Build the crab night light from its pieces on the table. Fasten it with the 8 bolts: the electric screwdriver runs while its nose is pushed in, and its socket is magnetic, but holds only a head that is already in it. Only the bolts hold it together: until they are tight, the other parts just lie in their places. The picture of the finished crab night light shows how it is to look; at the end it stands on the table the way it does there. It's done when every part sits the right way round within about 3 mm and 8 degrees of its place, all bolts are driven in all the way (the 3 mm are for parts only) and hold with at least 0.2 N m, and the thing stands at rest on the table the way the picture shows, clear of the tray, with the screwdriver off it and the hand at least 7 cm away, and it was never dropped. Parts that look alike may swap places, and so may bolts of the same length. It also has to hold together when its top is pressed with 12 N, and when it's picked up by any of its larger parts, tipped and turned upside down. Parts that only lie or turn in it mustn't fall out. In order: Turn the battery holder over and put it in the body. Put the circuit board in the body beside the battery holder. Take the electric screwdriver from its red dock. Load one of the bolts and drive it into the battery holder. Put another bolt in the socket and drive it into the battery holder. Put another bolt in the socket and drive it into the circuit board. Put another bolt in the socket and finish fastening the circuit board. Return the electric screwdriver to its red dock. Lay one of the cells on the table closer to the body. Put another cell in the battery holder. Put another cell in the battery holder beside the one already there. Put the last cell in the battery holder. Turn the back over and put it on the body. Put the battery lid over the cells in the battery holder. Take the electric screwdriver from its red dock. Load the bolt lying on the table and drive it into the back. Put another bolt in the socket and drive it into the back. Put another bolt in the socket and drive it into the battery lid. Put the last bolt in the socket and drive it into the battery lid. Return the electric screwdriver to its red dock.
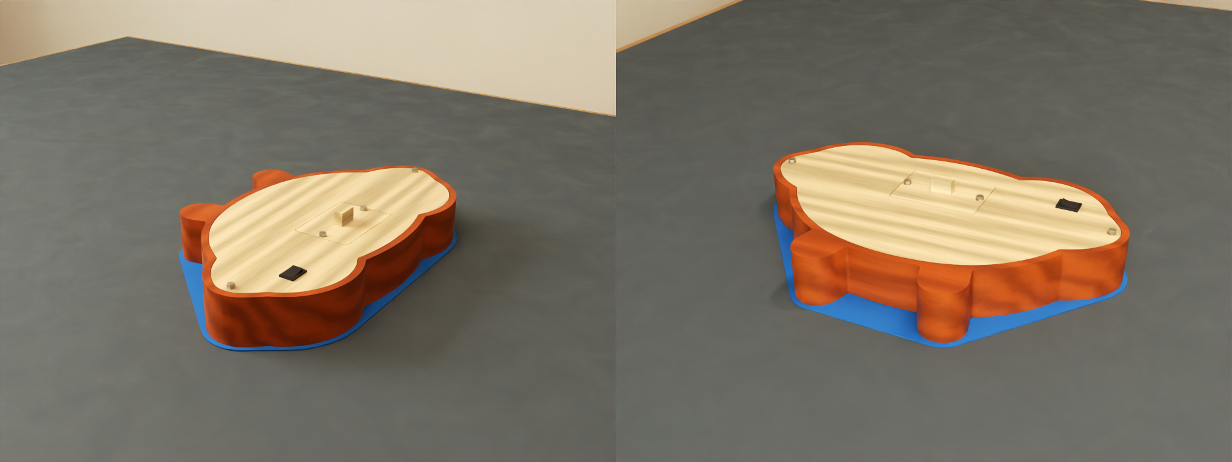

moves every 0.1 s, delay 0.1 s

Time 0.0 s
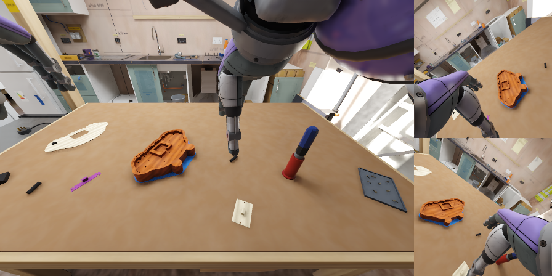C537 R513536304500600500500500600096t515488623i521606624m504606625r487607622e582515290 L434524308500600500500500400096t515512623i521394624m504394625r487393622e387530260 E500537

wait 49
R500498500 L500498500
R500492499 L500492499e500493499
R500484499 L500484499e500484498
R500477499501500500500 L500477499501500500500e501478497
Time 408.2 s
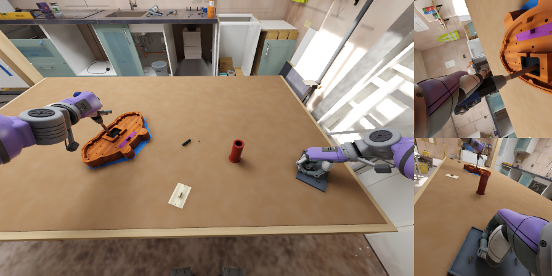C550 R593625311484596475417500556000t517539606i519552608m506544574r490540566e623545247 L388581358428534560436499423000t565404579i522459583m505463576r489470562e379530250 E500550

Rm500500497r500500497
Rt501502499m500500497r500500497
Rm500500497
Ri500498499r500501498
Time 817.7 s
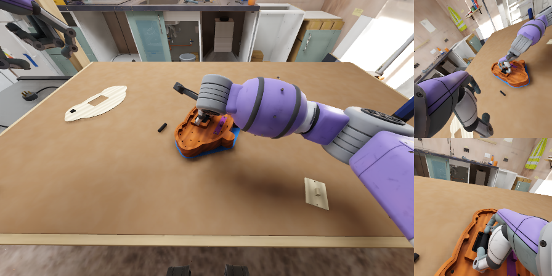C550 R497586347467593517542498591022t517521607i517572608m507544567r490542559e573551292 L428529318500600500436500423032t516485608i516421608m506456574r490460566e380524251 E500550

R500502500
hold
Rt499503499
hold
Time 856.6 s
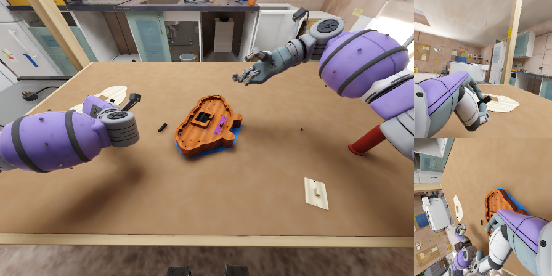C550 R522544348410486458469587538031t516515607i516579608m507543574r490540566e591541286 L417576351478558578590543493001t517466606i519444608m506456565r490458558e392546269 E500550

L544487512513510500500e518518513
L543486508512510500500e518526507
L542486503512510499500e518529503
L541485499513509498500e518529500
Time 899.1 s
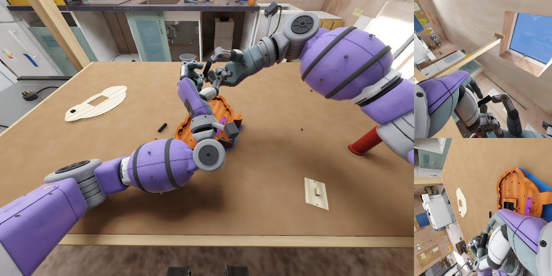C550 R500540338410486459469588537024t516520607i517573608m507545566r490542559e591542286 L501540340541475588587540471007t518469606i518437608m506457574r490460566e432577280 E500550

hold
hold
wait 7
Rt499504499
hold
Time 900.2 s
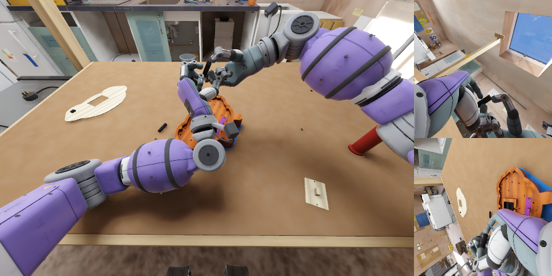C550 R500540338410486459469588537024t517520607i517573608m507545566r490542559e591542286 L501540340541475588587540471007t518469606i518437608m506457574r490460566e432577280 E500550

hold
hold
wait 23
Ri500496499
hold
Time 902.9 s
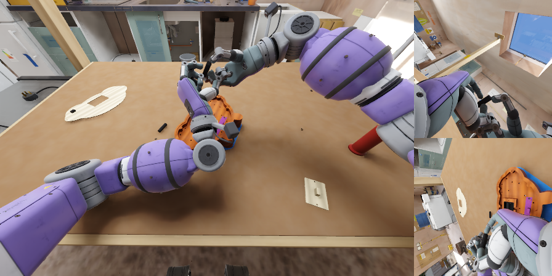C550 R500540338410486459469588537024t516520607i517573608m507545566r490542559e591542286 L501540340541475588587540471007t518469606i518437608m506457574r490460566e432577280 E500550

Rt501504499
hold
hold
hold
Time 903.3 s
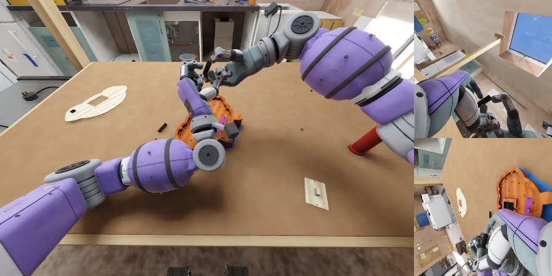C550 R500540338410486459469588537024t517520607i516573609m507545566r490542559e591542286 L501540340541475588587540471007t518469606i518437608m506457574r490460566e432577280 E500550

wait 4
Rt500504498
hold
hold
Rt499503499i501495498
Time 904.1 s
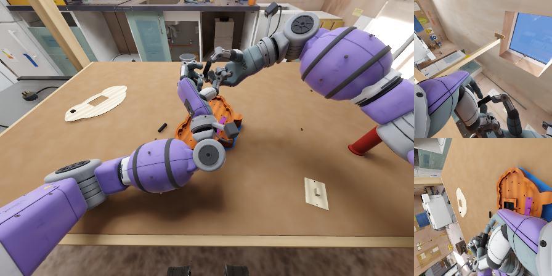C550 R500540338410486459469588537024t517520607i516573609m507545566r490542559e591542286 L501540340541475588587540471007t518469606i518437608m506457574r490460566e432577280 E500550

hold
hold
hold
hold
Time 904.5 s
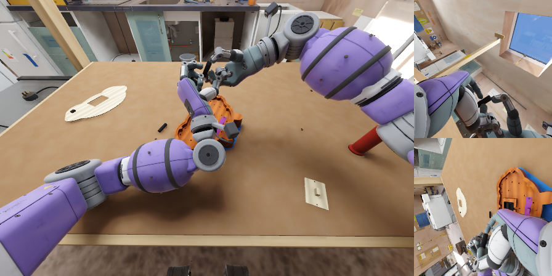C550 R500540338410486459469588537024t517520606i517573609m507545566r490542559e591542286 L501540340541475588587540471007t518469606i518437608m506457574r490460566e432577280 E500550

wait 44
R501499503
R503498507
R505497510
R506496511
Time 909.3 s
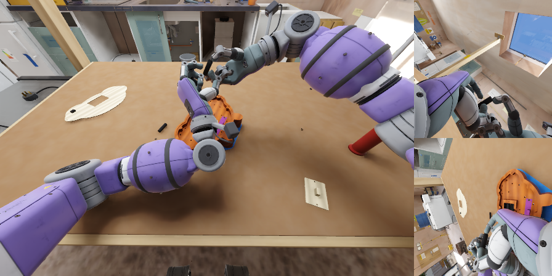C550 R501540340410486459469588537024t517520607i517573609m507545566r490542559e590542287 L501540340541475588587540471007t518469606i518437608m506457574r490460566e432577280 E500550

R505496511
R503497510
R502498506
R500499502
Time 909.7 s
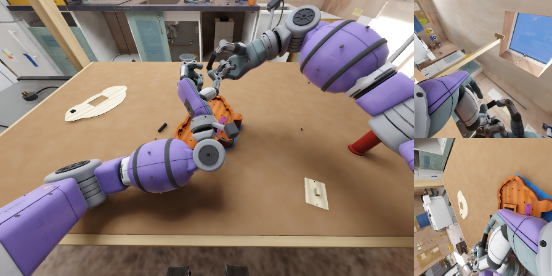C550 R503538345410486459469588537024t517520607i517573609m507545566r490542559e587540288 L501540340541475588587540471007t518469606i518437608m506457574r490460566e432577280 E500550

hold
hold
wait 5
Le497486510
Le495474518
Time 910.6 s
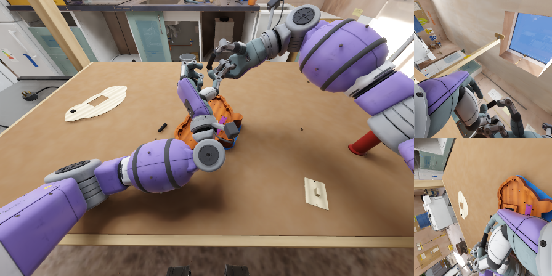C550 R503538345410486459469588537024t517520607i517573609m507545566r490542559e587540289 L501540340541475588587540471007t518469606i518437608m506457574r490460566e432577280 E500550

Le496470520
Le498469518
Le501469517
Le503468516
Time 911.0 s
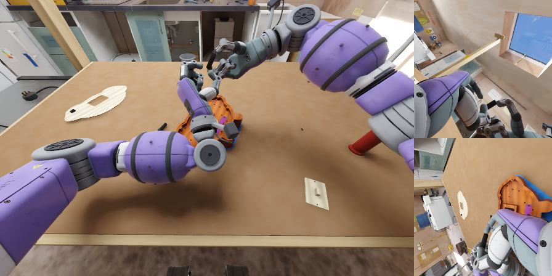C550 R503538345410486459469588537024t517520607i517573609m507545566r490542559e587540289 L501540340541474588587540471007t518469606i518437608m506457574r490460566e430564287 E500550

Le503474512
hold
R500500500
hold
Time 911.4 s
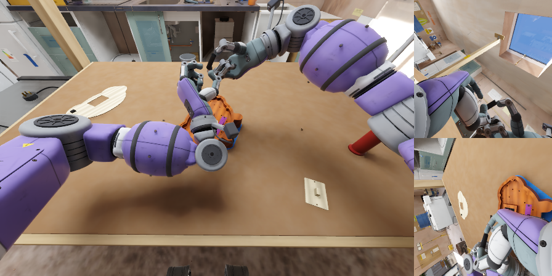C550 R503538345410486459469588537024t517520607i517573609m507545566r490542559e587540289 L501540340541474588587541471007t518469606i518437608m506457574r490460566e431555292 E500550

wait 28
Ri501494498
hold
hold
hold
R500500500502498499500 L497502494
R500501499504496498500 L493504486e492513492
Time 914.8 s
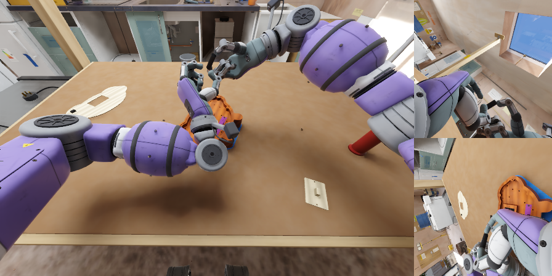C550 R503538345410486459469588537024t517520607i517573608m507545566r490542559e587540289 L501540340541475588587540471007t518469606i518437608m506457574r490460566e431555292 E500550

R499501498507493496500 L490507479e487523486
R499502497509491495500 L488508476499501501500e484526482
R498502496511489493500 L488507482497502505500e479519482
R498502497512488493500 L488506491496503508500e475510483
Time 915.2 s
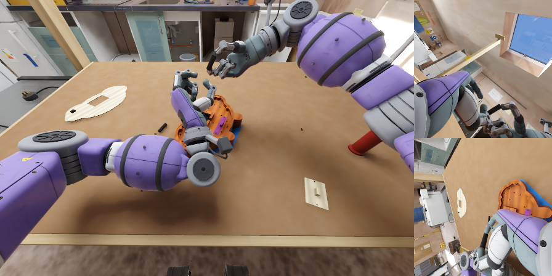C550 R503539344414495449470585542024t517520607i517573608m507545566r490542559e584538291 L497542332542476588586541470007t518469606i518437608m506457574r490460566e426563287 E500550

R498501497512488493500 L490505501494505511500e473502485
R498502496512488493500 L492504507492507513500e471496485
R498502495512488493500 L493503510491507514500e471492485
R498502495512489493500 L493502510491507514500
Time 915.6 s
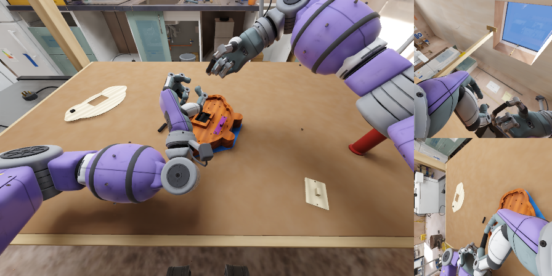C550 R504537345424512436470581551024t517520607i517573608m507545566r490542559e581530297 L495542334548489587579549463007t518469606i518437608m506457574r490460566e417561282 E500550

R498503495512489493500 L493503510491507514500
R498503495512488492500 L492503511491507514500
R497502496512488492500 L492503511491507514500
R497501495512488493500 L493502511491507514500
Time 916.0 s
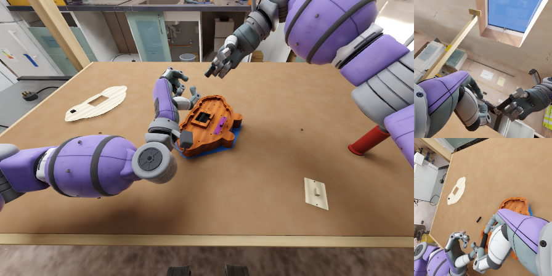C550 R502542339440534428468573561024t517520607i517573608m507545566r490542559e575529295 L490548336558515580560559446007t518469606i518437608m506457574r490460566e403557276 E500550

R498501495512488493500 L493502510491507514500
R498502495512488493500 L493503510491507514500
R497502494512488493500 L493503510491507514500e486472494
R497502494512488493500 L493503511491507515500
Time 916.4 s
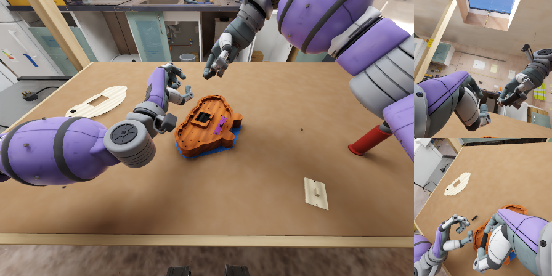C550 R502544337458553426464565567024t517520607i517573608m507545566r490542559e571525296 L488550340561537570541561432007t518469606i518437608m506457574r490460566e396547272 E500550

R498502494512488493500 L493503511491507515500
R498502493512488493500e499490500 L493503511490507515500
R497503493512488492500 L493503511490507515500
R497502494512488493500 L493503511491507514500
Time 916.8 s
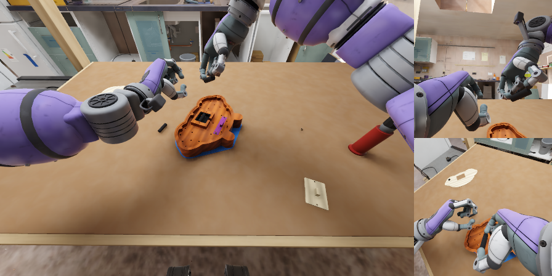C550 R502545335478569432458556571024t517520607i517573608m507545566r490542559e570521296 L485552345557559557520558421007t518469606i518437608m506457574r490460566e392536271 E500550

R497503494512488493500 L493503511491507514500
R498503493512489493500 L494503511491507514500e503472503
R498503493512489493500 L495503510491506513500
R498503493512488493500 L496503510492505512500
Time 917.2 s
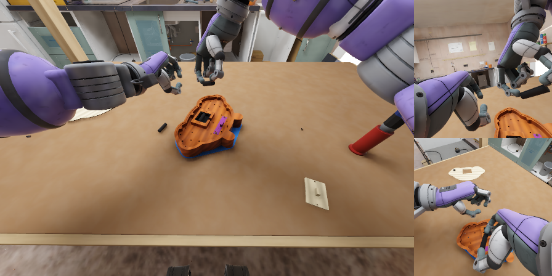C550 R501547333495581442452549572024t517520607i517573608m507545566r490542559e570518296 L482554348549575544502550413007t518469606i518437608m506457574r490460566e392525271 E500550

R497503493512488493500 L497503508494505510500
R497502493511488493500 L498501505496503507500
R497503493511489494500 L499500502497502504500
R498503493510490494500 L499500501
